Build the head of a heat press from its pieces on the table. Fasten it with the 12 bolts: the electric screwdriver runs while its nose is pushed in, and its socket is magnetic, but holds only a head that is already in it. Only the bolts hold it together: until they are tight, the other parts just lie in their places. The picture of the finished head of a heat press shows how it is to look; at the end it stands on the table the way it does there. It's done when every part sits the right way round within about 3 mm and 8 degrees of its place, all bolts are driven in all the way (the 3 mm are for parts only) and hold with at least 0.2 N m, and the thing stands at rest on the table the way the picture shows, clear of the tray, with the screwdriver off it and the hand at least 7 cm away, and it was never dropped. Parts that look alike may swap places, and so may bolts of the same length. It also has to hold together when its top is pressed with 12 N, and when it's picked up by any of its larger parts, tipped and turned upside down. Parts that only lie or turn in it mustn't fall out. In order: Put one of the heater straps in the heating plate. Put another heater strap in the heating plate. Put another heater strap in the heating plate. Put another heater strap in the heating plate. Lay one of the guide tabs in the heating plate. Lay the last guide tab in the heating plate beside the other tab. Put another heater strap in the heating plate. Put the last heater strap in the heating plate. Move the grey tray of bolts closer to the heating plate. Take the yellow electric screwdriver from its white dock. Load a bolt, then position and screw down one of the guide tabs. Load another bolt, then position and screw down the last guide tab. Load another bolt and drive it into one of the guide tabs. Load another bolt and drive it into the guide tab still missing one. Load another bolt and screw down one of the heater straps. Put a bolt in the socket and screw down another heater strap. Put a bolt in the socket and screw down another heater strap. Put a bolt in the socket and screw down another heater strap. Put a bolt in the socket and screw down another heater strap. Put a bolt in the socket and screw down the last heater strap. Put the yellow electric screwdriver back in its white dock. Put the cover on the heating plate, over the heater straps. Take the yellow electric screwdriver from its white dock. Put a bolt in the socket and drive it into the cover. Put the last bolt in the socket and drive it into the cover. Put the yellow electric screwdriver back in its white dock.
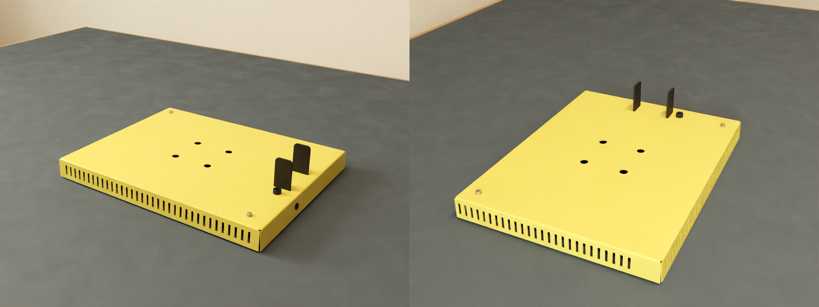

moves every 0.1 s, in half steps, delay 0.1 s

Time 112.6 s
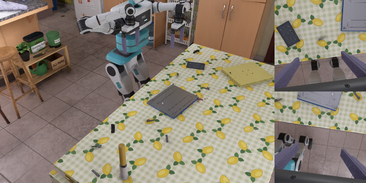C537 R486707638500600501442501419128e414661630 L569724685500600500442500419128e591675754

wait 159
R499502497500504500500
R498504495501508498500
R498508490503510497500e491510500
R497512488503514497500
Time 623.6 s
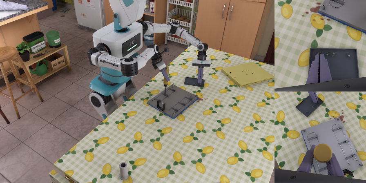C537 R547751612539591513529501404031e486680536 L612785647495591459401501513002e567710729

R502510501 L498502499
R502510501
R502510501
hold
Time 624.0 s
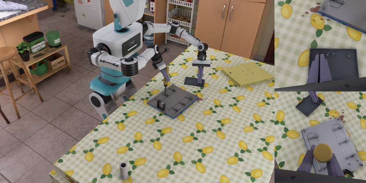C537 R547752612539591512529501404031e487680537 L612785646495591459401501513002e567710729

hold
R499510502 L500500500
R500510500 L502496501
R500512500 L503490499
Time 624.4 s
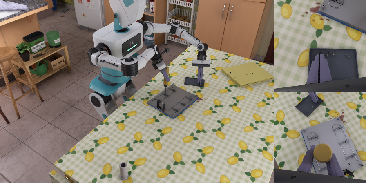C537 R547752612539591512529501404031e487680537 L612785647495591459401500513002e567710729

L501484498
L501486498
hold
hold
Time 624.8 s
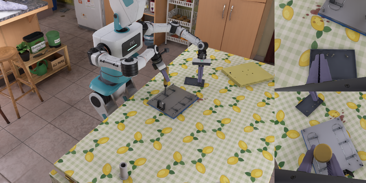C537 R547752612539591513529501404031e487680537 L612783646495591459401500513002e567710730

L500500500
hold
R500512500
hold
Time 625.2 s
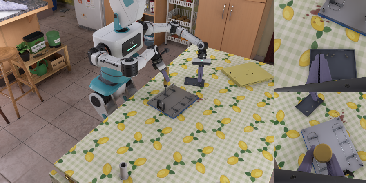C537 R547752612539591513529501404031e487680537 L612782646495591459401500513002e567709730

hold
R500512500
hold
R500514500
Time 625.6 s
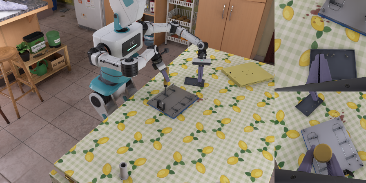C537 R547752612539591513529501404031e487680536 L612782646495591459401500513002e567709730

hold
hold
hold
hold
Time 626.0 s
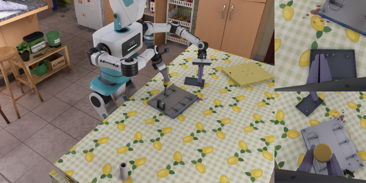C537 R547752612539591513529501404031e487681536 L612782646495591459401500513002e567709730

hold
hold
hold
hold
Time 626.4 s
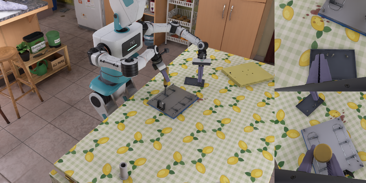C537 R547752612539591513530501405031e487681536 L612782646495591459401500513002e567709730

hold
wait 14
R500502500 L501492498
R502482501 L499476497499496502500
R505456494500510500500 L491466491499488508500
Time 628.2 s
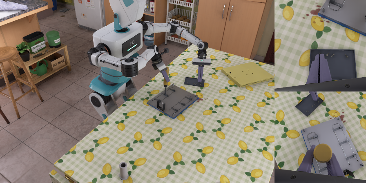C537 R547752612539591513529501404031e487680536 L612782646495591459401500513002e567709730

R511426481499528502500 L477470483498474519500
R516412468498546504500 L465480476497460527500
R522416455499558502500 L455488469497450536500
R524428451498562499500 L452494465497446540500e500496500
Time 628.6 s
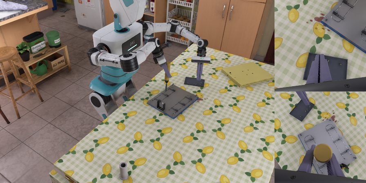C537 R549739608539592505510501400031e486672539 L608776643492590456401488494002e567708731

R522440455497556497500 L452496459498444543500
R517462466498544495500 L452498461499444546500
R510494483500526496500 L449498462501444547500
R506510492499510497500 L448496464503444547500
